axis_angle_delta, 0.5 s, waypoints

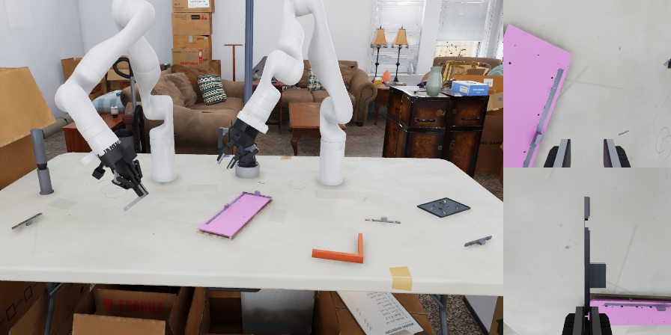R 502 -284 136, -2 53 -85, -98 14 11, 3. L 436 -35 209, 0 -52 -86, 2 -86 52, 26. Camera 1581 91 585, -94 -4 -33, -5 100 0

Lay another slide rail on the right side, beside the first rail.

right position: -1.1 4.8 0.8; rotation: 0.29 0.63 -0.72 21.5; gripper: 0.0
left position: 0.0 -0.8 -1.2; rotation: -0.55 -0.60 -0.58 1.7
